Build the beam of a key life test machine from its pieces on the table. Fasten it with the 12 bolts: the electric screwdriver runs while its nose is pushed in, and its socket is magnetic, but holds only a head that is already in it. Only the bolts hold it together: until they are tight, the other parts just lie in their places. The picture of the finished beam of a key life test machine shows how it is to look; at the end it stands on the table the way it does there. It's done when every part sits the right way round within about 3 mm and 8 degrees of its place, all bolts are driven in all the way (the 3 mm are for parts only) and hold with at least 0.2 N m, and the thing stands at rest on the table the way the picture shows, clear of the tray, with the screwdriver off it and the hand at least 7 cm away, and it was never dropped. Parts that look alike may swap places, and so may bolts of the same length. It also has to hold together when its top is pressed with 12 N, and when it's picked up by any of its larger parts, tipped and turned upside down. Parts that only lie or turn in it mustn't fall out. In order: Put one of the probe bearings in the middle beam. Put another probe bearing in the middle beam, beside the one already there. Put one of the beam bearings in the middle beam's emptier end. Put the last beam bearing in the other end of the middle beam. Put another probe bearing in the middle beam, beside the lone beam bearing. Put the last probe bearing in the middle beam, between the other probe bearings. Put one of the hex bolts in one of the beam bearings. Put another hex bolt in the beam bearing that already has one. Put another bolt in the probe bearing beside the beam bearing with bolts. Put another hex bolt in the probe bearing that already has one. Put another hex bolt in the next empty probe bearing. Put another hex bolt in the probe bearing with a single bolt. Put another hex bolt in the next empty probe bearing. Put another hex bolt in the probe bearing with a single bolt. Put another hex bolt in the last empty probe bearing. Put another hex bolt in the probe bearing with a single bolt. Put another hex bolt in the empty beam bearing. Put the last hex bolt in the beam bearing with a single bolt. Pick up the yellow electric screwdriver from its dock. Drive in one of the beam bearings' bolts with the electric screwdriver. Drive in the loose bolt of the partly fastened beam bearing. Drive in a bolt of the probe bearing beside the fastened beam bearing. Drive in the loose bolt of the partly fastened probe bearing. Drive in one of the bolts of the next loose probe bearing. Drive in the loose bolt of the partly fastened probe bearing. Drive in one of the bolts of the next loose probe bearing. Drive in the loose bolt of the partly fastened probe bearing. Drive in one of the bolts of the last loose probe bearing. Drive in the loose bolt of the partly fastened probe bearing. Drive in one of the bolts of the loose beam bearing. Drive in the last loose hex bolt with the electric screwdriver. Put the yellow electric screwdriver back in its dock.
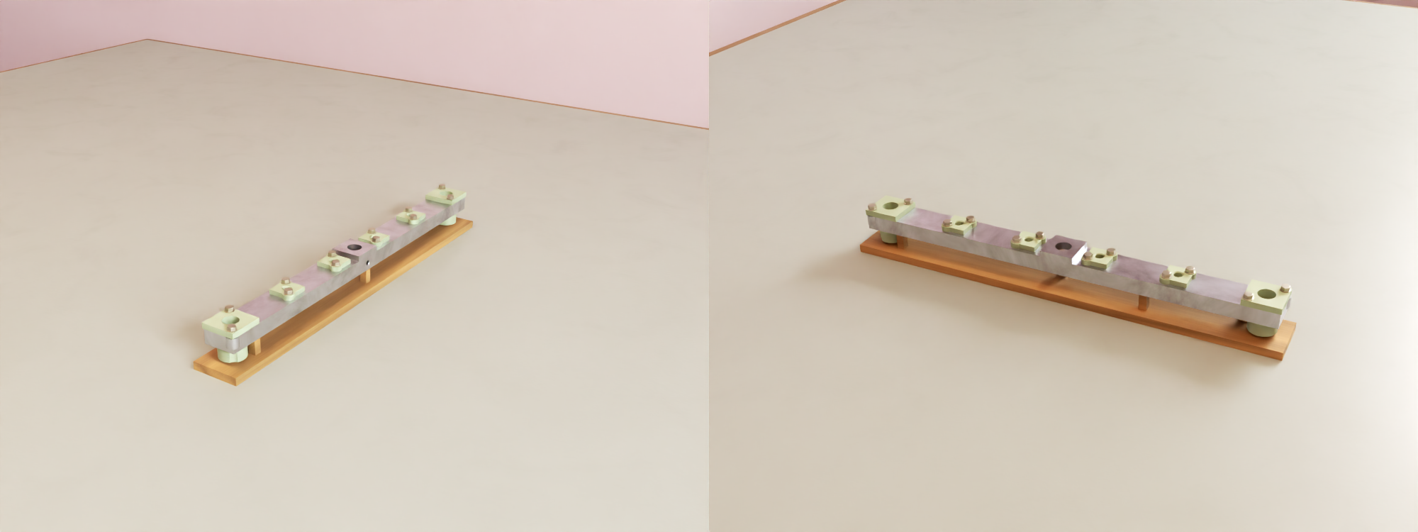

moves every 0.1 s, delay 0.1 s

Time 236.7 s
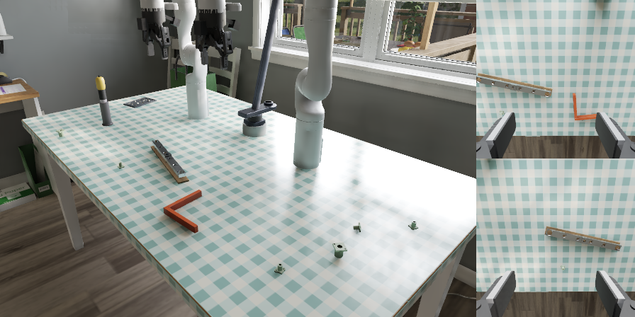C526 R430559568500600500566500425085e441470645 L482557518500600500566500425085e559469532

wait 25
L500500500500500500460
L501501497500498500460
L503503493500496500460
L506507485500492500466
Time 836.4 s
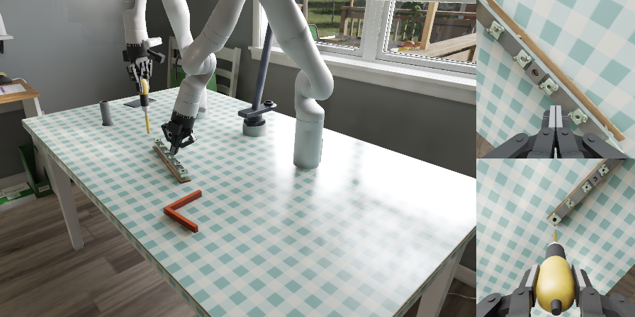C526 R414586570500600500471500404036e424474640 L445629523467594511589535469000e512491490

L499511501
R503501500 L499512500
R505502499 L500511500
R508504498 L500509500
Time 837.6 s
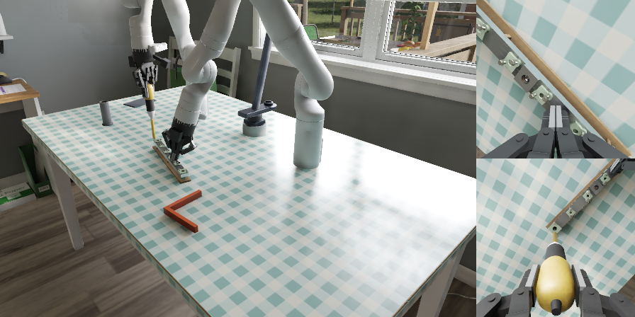C526 R419591568500600499471499404036e424474639 L445635524466594511588535469000e507492495

R500506502
hold
R500506502
hold
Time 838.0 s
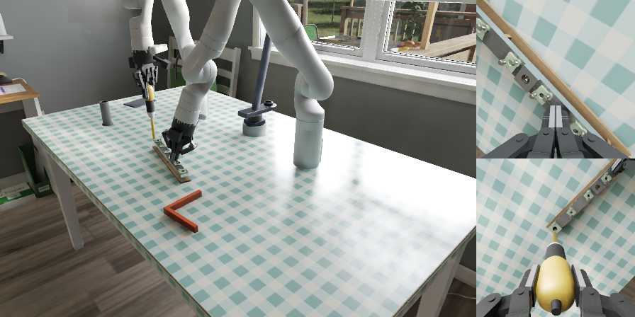C526 R418591569500600499471500404036e424474638 L445635524466594511588535469000e507492495

R500505501
R500505502
hold
R501504502
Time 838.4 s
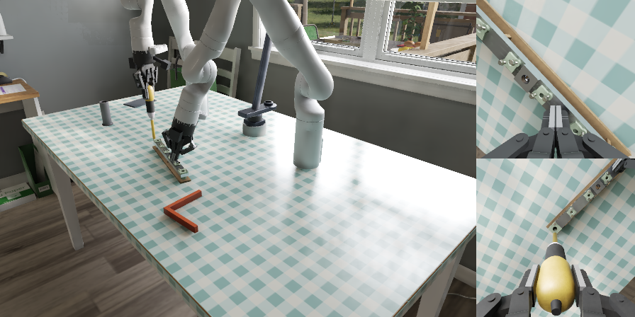C526 R419592569500600499471499404036e424474638 L445635524466594511588535469000e507492495

hold
hold
hold
hold
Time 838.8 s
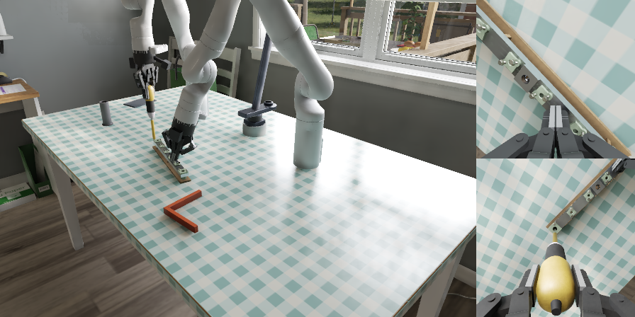C526 R419592569500600499471499404036e424474639 L445635524466594511588535469000e507492495

hold
hold
hold
R500505501
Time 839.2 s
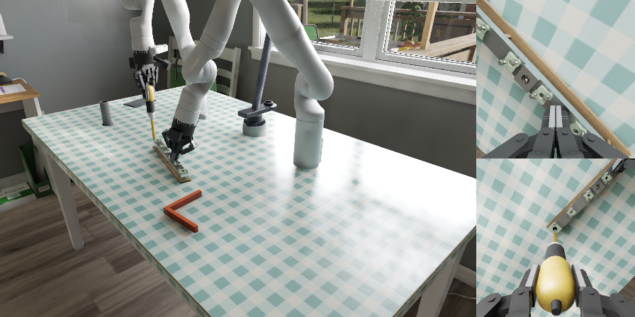C526 R419592569500600499471499404036e424474639 L445635524466594511588535469000e507492495

hold
R500506501
hold
hold
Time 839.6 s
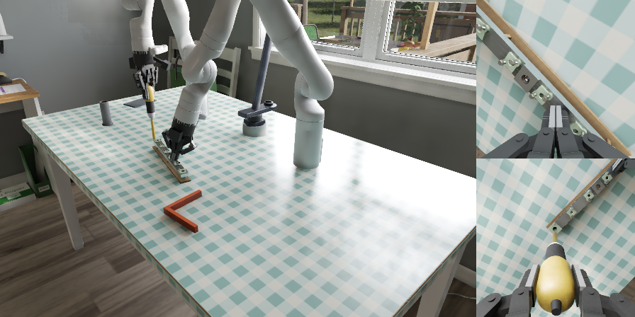C526 R419592569500600499471499404036e424474638 L445635524466594511588535469000e507492495

hold
R501505502
hold
R501505501
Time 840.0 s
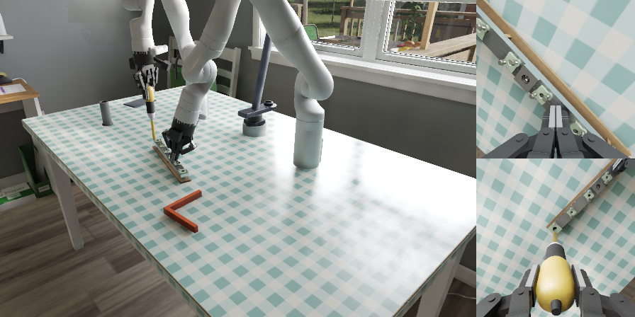C526 R419592569500600499471499404036e424474638 L445635524466594511588535469000e507492495

R500505501
R500506501
hold
hold
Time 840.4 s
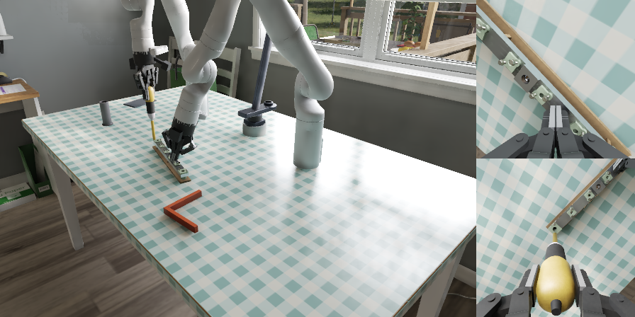C526 R419593569500600499471499404036e424474638 L445635524466594511588535469000e507492495

hold
hold
R501506502
hold
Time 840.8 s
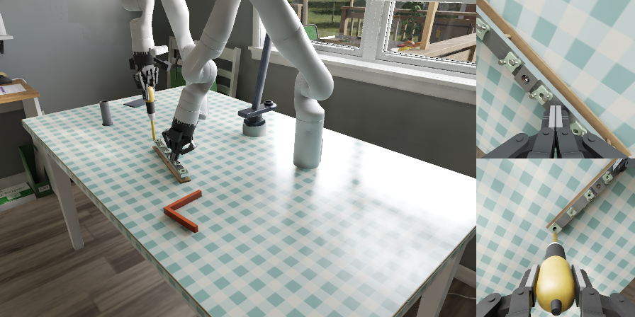C526 R419593569500600499471499404036e424474638 L445635524466594511588535469000e507492495

hold
R500506502
hold
hold
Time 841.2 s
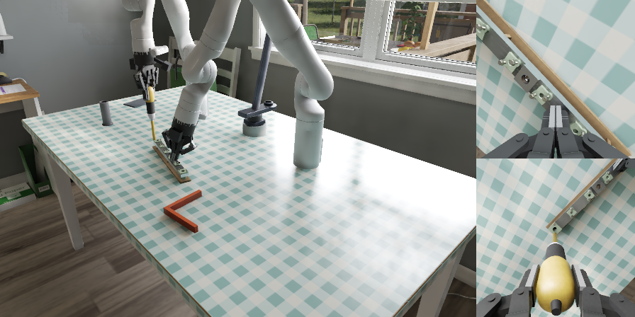C526 R419593569500600499471499404036e424474638 L445635524466594511588535469000e507492495

hold
R501506502
hold
hold
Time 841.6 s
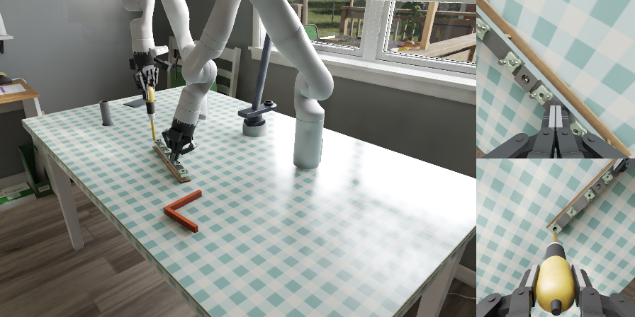C526 R419593569500600499471499404036e424474638 L445635524466594511588535469000e507492495

hold
hold
hold
hold
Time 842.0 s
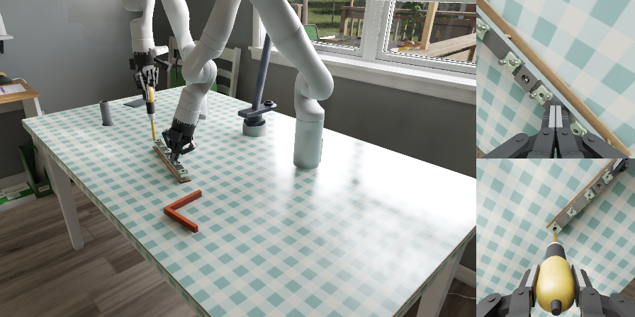C526 R419593569500600499471499404036e424474638 L445635524466594511588535469000e507492495

hold
hold
hold
hold
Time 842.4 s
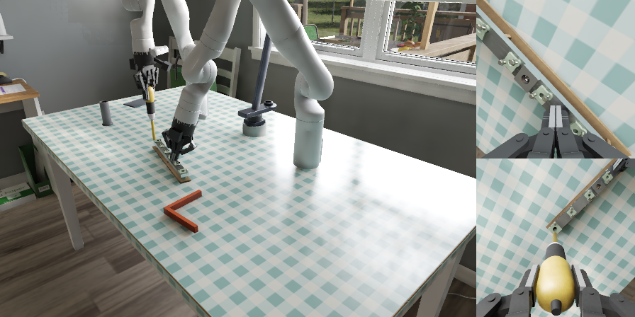C526 R419593569500600499471499404036e424474638 L445635524466594511588535469000e507492495

hold
hold
hold
hold
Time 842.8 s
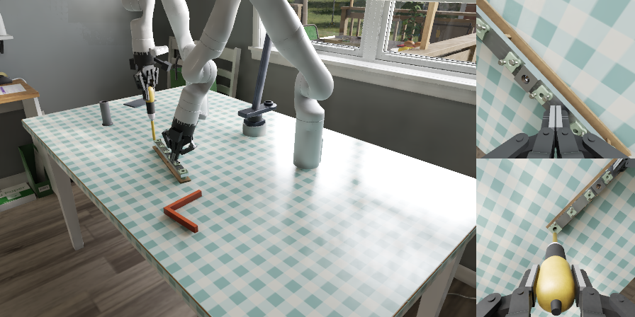C526 R419593569500600499471499404036e424474638 L445635524466594511588535469000e507492495

hold
hold
hold
hold
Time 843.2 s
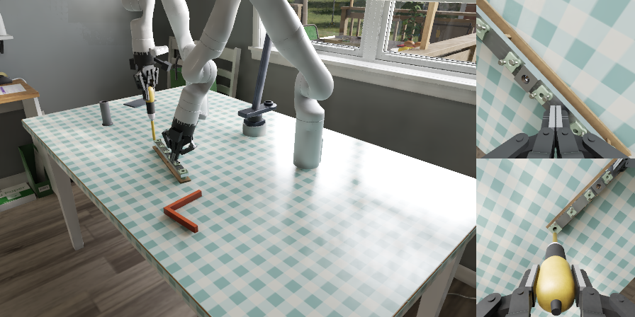C526 R419593569500600499471499404036e424474638 L445635524466594511588535469000e507492495

hold
hold
hold
hold
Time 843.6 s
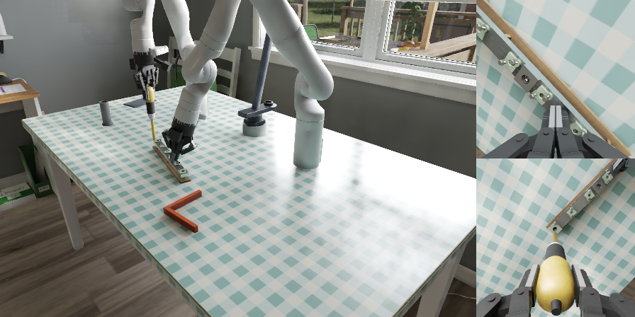C526 R419593569500600499471499404036e424474638 L445635524466594511588535469000e507492495

hold
hold
hold
hold
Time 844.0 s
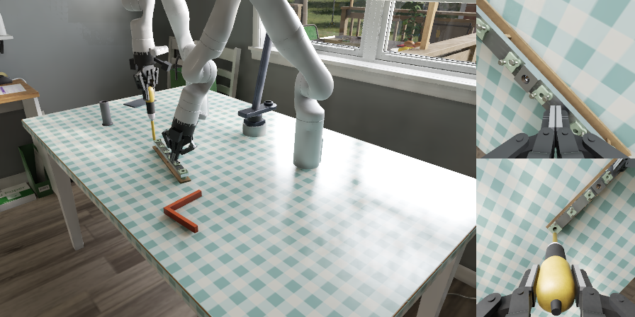C526 R419593569500600499471499404036e424474638 L445635524466594511588535469000e507492495

hold
hold
hold
hold
hold
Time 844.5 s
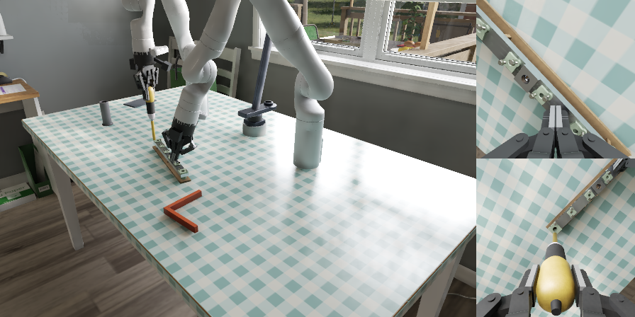C526 R419593569500600499471499404036e424474638 L445635524466594511588535469000e507492495

hold
hold
hold
hold
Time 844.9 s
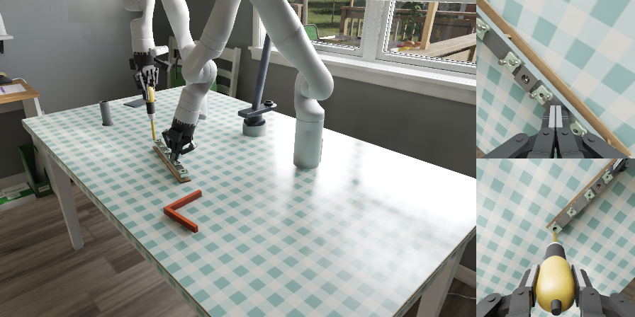C526 R419593569500600499471499404036e424474638 L445635524466594511588535469000e507492495

hold
hold
hold
hold
hold
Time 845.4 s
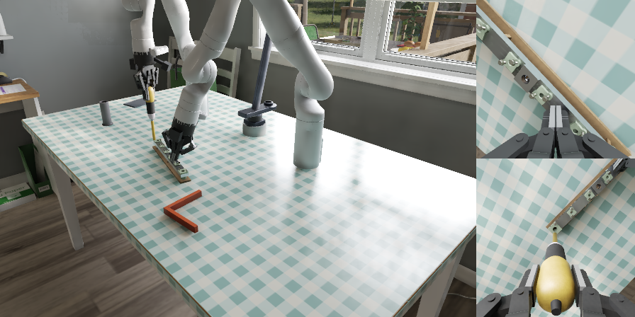C526 R419593569500600499471499404036e424474638 L445635524466594511588535469000e507492495

hold
hold
hold
hold
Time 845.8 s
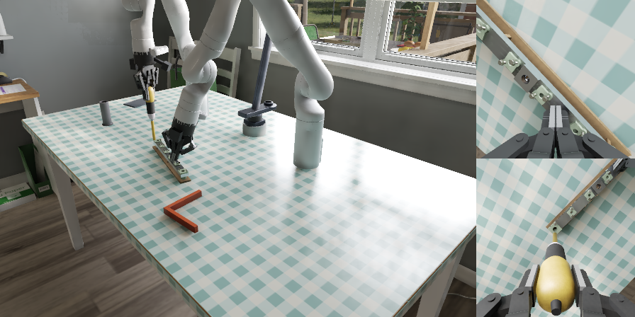C526 R419593569500600499471499404036e424474638 L445635524466594511588535469000e507492495

hold
hold
hold
hold
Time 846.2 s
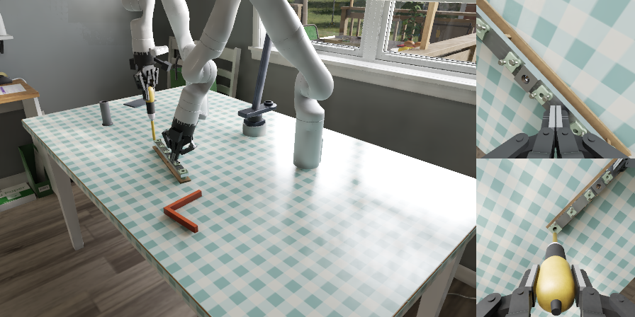C526 R419593569500600499471499404036e424474638 L445635524466594511588535469000e507492495

hold
hold
hold
hold
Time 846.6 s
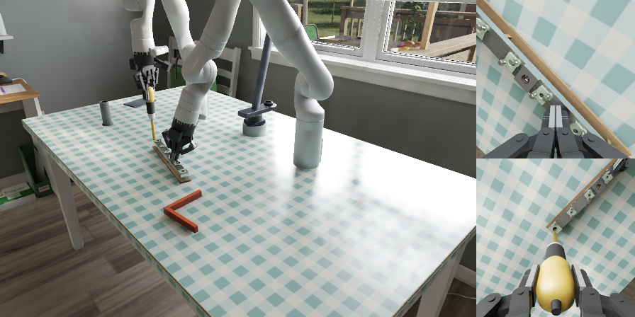C526 R419593569500600499471499404036e424474638 L445635524466594511588535469000e507492495

hold
hold
hold
hold
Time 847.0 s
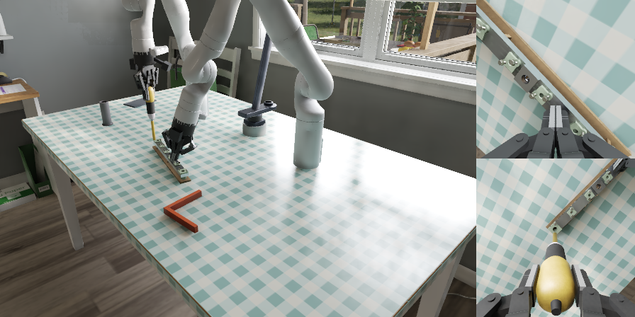C526 R419593569500600499471499404036e424474638 L445635524466594511588535469000e507492495

hold
hold
hold
hold
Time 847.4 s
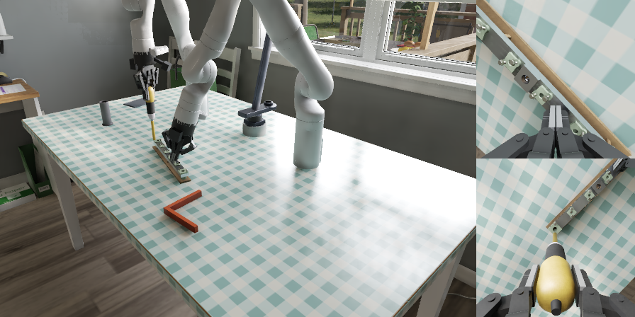C526 R419593569500600499471499404036e424474638 L445635524466594511588535469000e507492495

hold
hold
hold
hold
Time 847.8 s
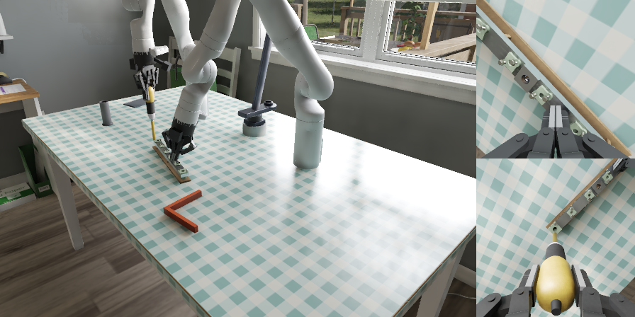C526 R419593569500600499471499404036e424474638 L445635524466594511588535469000e507492495

hold
R500505501
R500503501
R500500500
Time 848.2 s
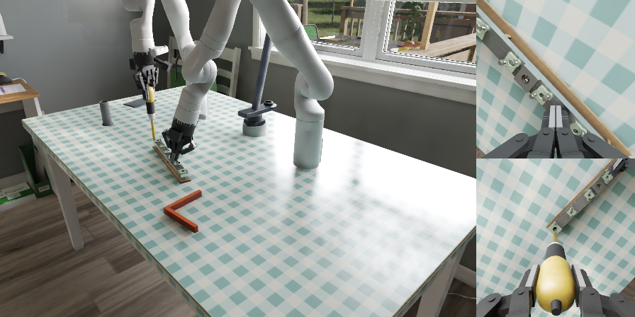C526 R419593569500600499471499404036e424474638 L445635524466594511588535469000e507492495

R500496500
R501493500
R501491500
R504489498
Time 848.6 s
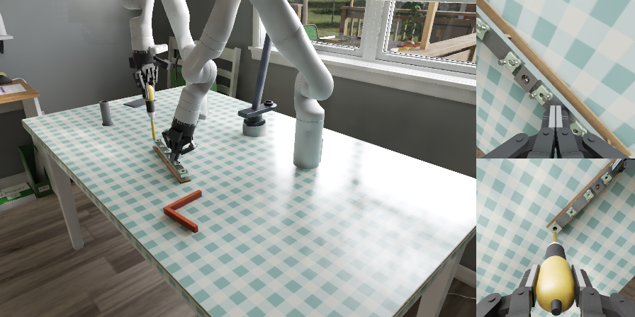C526 R419590569500600499472499404036e425474639 L445635524466594511588535469000e507492495

R507493498
R512497496
R513500496
R511502496
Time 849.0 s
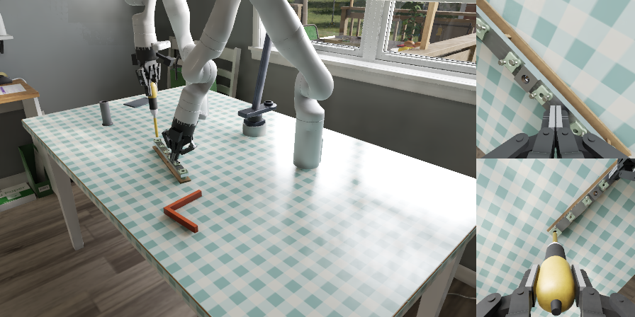C526 R423589567500600500471500404036e426474638 L445635524466594511588535469000e507492495

R507504498
R503504499
R501504499
R501504499
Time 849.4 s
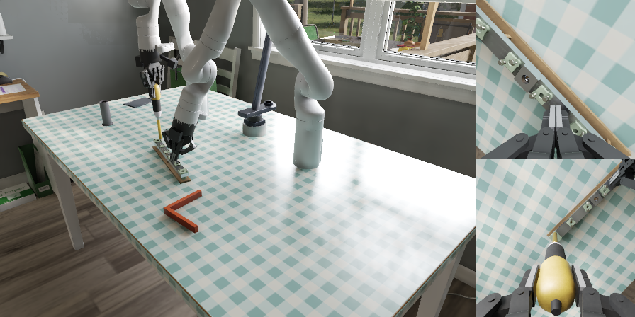C526 R425590567500600500471500404036e426474637 L445635524466594511588535469000e507492495

R501505500
R501506501
R500507501
R500507502
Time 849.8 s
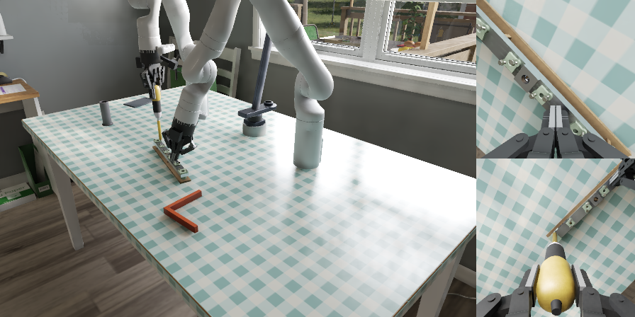C526 R425591567500600499471499404036e425474636 L445635524466594511588535469000e507492495

hold
R500506501
hold
R500506502
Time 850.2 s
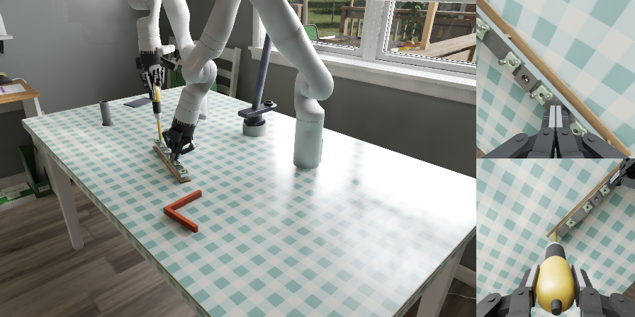C526 R425592566500600500471500404036e425474636 L445635524466594511588535469000e507492495

hold
hold
hold
hold
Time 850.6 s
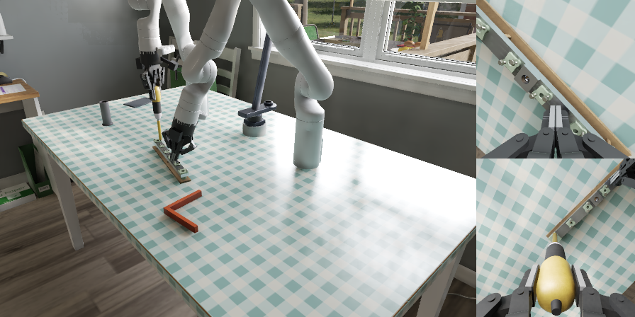C526 R425592567500600499471499404036e426474637 L445635524466594511588535469000e507492495

hold
R501505502
hold
hold
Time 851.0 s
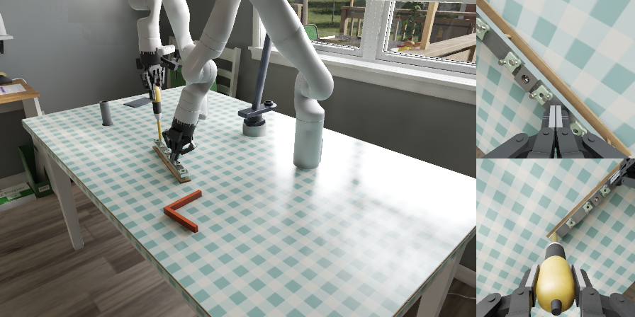C526 R425592567500600499471499404036e426474637 L445635524466594511588535469000e507492495

hold
R500505502
hold
hold
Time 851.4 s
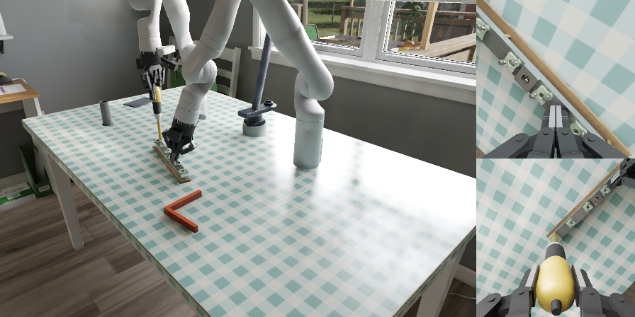C526 R425592567500600499471499404036e425474636 L445635524466594511588535469000e507492495

R500506502
hold
hold
R500506501
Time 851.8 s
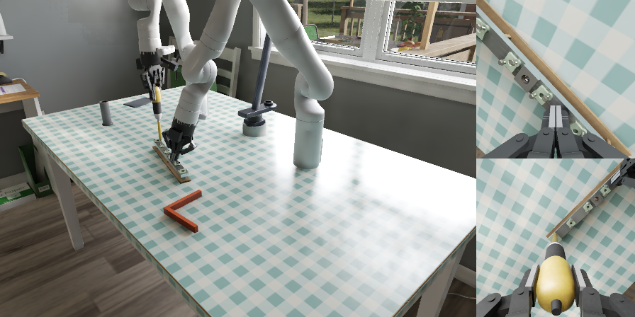C526 R425592567500600499471499404036e425474636 L445635524466594511588535469000e507492495

hold
hold
R500506501
R500506502
